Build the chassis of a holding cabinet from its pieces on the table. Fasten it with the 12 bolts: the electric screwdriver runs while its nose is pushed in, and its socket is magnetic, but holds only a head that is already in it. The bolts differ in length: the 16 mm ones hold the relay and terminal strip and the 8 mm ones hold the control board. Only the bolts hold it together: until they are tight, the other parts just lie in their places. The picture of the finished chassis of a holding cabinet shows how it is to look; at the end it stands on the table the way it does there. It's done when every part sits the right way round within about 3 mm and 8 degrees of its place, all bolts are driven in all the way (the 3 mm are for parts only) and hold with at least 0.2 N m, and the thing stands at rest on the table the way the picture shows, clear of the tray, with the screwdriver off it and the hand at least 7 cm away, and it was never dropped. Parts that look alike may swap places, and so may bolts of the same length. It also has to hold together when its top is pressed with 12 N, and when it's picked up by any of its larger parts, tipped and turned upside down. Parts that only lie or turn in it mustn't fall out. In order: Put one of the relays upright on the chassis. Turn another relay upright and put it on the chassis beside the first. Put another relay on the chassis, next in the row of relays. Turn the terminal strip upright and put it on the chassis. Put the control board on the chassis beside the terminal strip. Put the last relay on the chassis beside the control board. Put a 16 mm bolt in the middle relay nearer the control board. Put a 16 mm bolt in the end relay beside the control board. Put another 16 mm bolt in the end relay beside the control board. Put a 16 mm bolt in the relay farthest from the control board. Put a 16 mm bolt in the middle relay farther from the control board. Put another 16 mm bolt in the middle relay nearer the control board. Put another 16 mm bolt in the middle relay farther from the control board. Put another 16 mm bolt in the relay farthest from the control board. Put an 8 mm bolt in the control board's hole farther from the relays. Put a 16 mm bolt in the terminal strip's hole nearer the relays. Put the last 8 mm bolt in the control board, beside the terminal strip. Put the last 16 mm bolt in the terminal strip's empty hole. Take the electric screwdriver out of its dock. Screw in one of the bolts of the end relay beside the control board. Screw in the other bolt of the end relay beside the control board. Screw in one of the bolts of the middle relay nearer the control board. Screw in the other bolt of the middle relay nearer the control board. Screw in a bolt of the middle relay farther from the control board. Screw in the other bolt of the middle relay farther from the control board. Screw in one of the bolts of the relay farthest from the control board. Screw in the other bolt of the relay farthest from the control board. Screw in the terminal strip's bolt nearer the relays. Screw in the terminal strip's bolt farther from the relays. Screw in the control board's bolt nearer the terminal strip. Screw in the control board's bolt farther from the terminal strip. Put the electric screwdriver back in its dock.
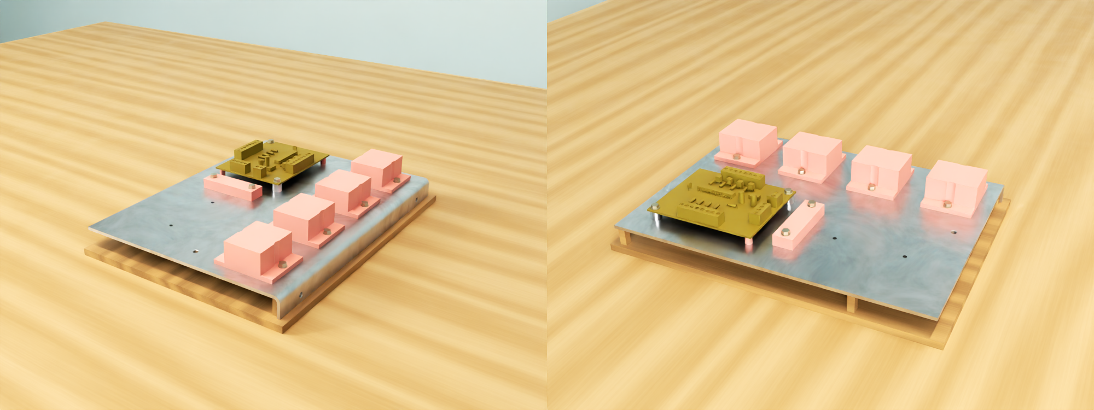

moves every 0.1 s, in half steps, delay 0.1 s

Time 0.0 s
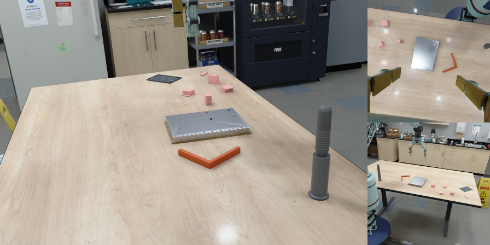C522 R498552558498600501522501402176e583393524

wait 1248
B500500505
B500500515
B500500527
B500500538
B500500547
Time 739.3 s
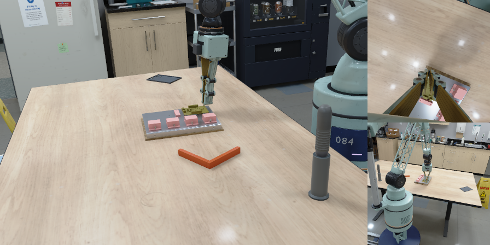C522 R515623605490599500542504409005e564428599

hold
hold
hold
hold
hold
hold
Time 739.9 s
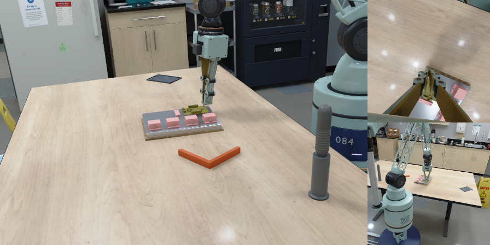C522 R515623605490599500542504409005e564428599

hold
hold
hold
hold
hold
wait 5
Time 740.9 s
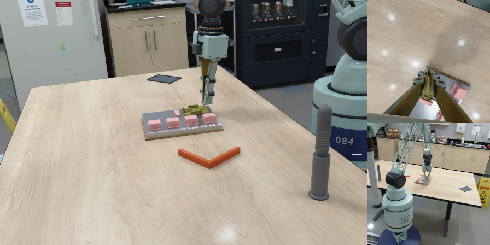C522 R515623605490599500542504409005e564428599

hold
hold
hold
hold
hold
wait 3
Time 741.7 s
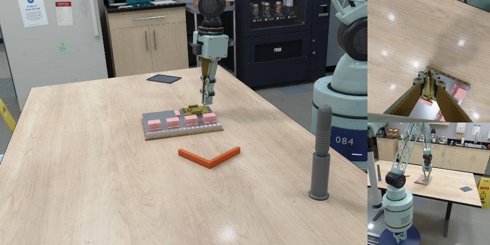C522 R515623605490599500542504409005e564428599

hold
hold
hold
hold
hold
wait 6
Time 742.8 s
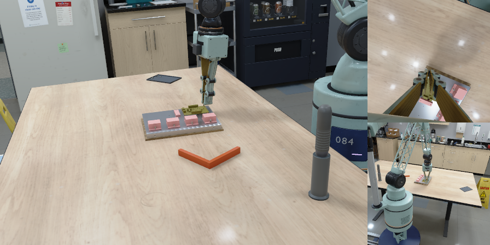C522 R515623605490599500542504409005e564428599

hold
hold
hold
hold
hold
hold
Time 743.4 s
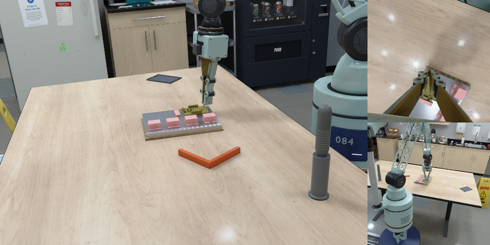C522 R515623605490599500542504409005e564428599

hold
R502498501
R502496501
R500496500
hold
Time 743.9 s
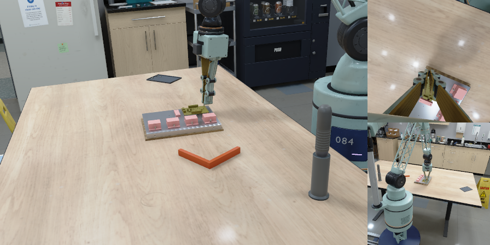C522 R515622606490599500542504409005e564428599

hold
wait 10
R500502500
R500504500
R500504500
R502504501
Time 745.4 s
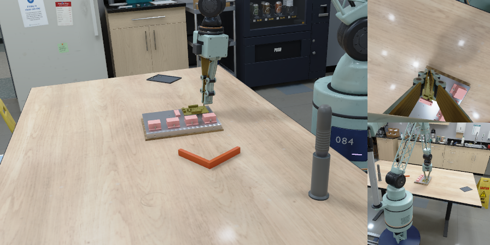C522 R515623606490599500542504409005e564428599

hold
hold
hold
R500504500
hold
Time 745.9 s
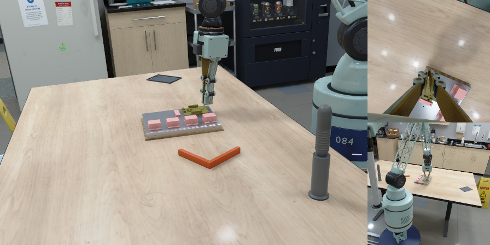C522 R515623606490599500541504409005e564428599

hold
hold
R501506498
R501508498
R500500500
hold
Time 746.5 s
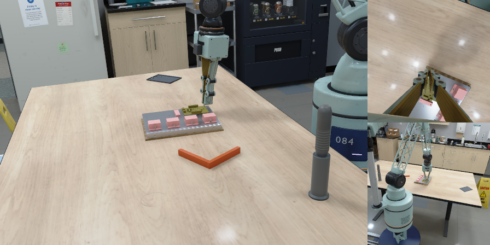C522 R515623606489599500541505409005e564428599

hold
hold
hold
hold
hold
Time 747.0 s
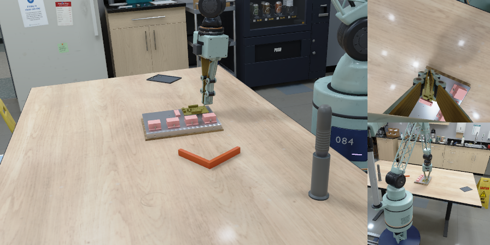C522 R515623606490599500542504409005e564428599

hold
hold
hold
hold
hold
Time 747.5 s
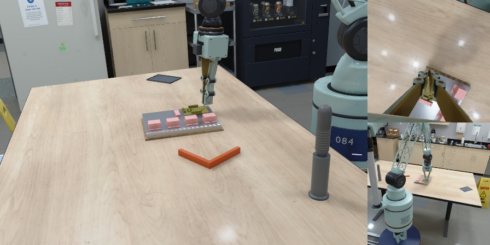C522 R515623606490599500542504409005e564428599

hold
hold
hold
hold
hold
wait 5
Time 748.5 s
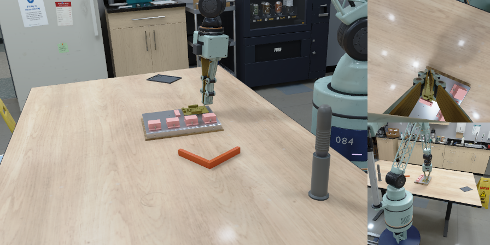C522 R515623606490599500542504409005e564428599

hold
hold
hold
hold
hold
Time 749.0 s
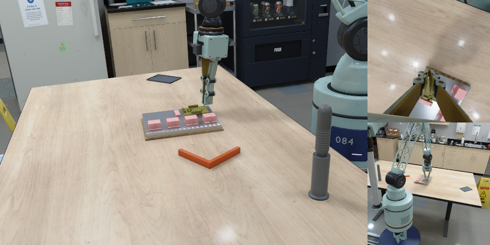C522 R515623606490599500542504409005e564428599

hold
hold
hold
hold
hold
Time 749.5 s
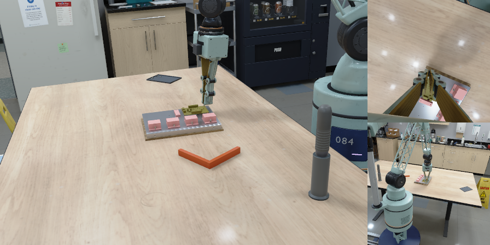C522 R515623606490599500542504409005e564428599

hold
hold
hold
hold
hold
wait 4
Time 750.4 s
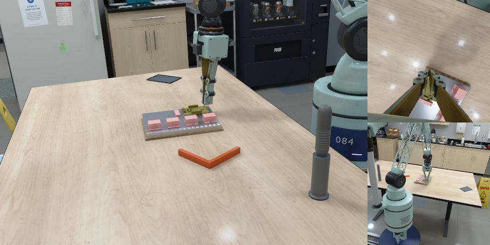C522 R515623606490599500542504409005e564428599

hold
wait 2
R500498500
R500496500
R500496500
hold
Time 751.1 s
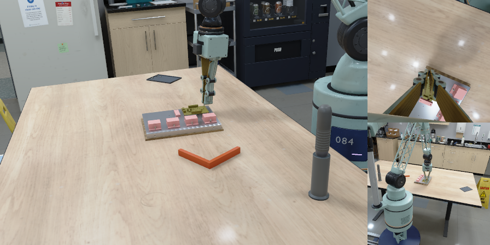C522 R515622606490599500542504409005e564428599

R500498500
hold
hold
hold
hold
hold
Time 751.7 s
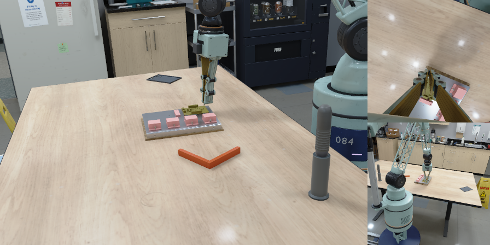C522 R515622606490599500542504409005e565427599

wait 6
R500502500
R500504500
R500504500
R501504498
hold
R500502500
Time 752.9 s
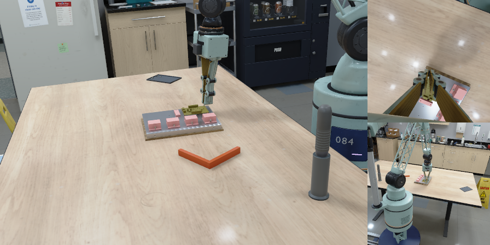C522 R515623605490599500542504409005e564428599

hold
R500502500
hold
R500504500
hold
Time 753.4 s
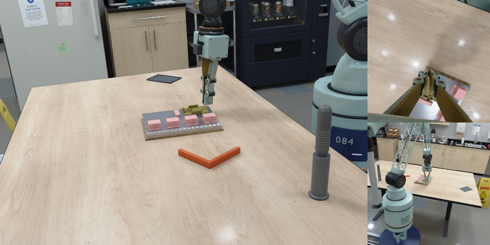C522 R515623605489599500542505409005e564428599

R501504498
R501506498
R501508498
hold
R500500500
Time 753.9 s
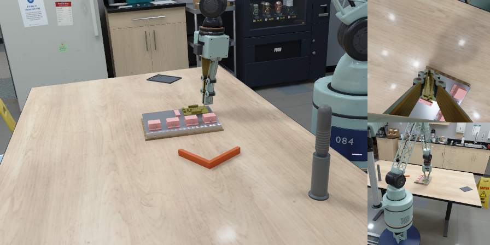C522 R515623605489599500541505409005e564428599

hold
hold
hold
hold
hold
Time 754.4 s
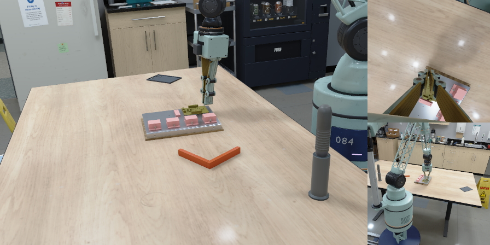C522 R515623605490599500542504409005e564428599

hold
hold
hold
hold
hold
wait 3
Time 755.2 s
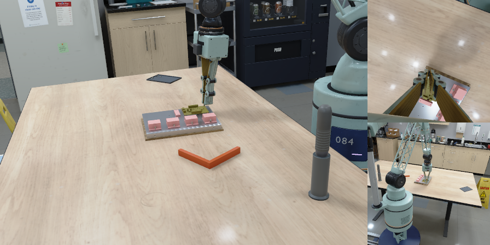C522 R515623605490599500542504409005e564428599

hold
hold
hold
hold
hold
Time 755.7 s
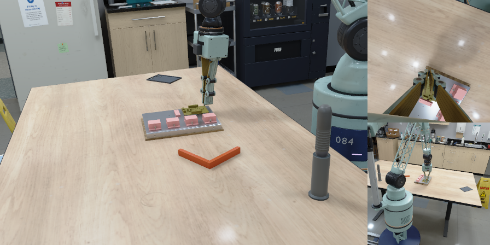C522 R515623605490599500542504409005e564428599

hold
hold
hold
hold
hold
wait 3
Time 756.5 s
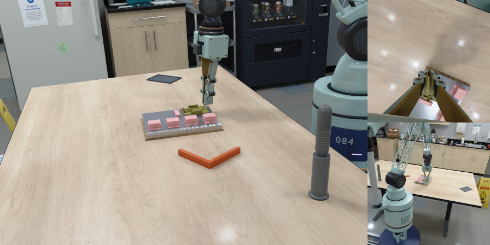C522 R515623605490599500542504409005e564428599

hold
hold
hold
hold
hold
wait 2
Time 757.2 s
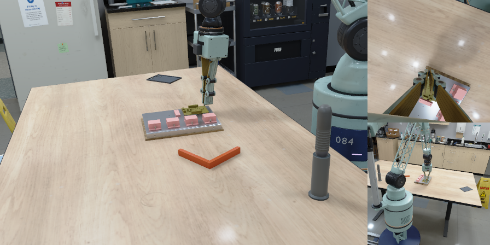C522 R515623605490599500542504409005e564428599

hold
hold
hold
hold
hold
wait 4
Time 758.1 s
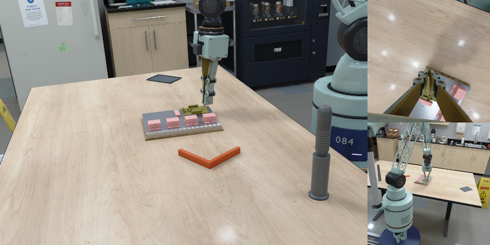C522 R515623605490599500542504409005e564428599

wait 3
R500502500
R500504500
R501504498
R501506498
R501508498
hold
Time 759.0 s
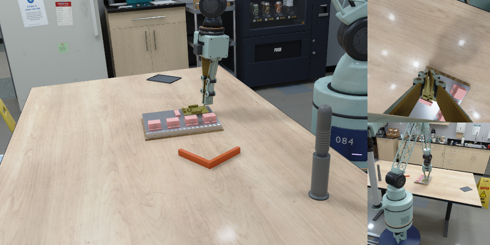C522 R515623605489599500541505409005e564428599

R500500500
hold
hold
hold
hold
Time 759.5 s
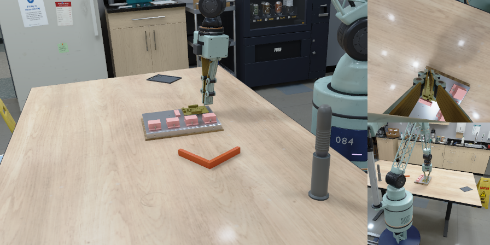C522 R515623605490599500542504409005e564428599

hold
hold
hold
hold
hold
hold
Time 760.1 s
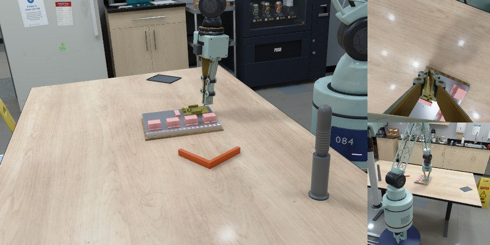C522 R515623605490599500542504409005e564428599

hold
hold
hold
hold
hold
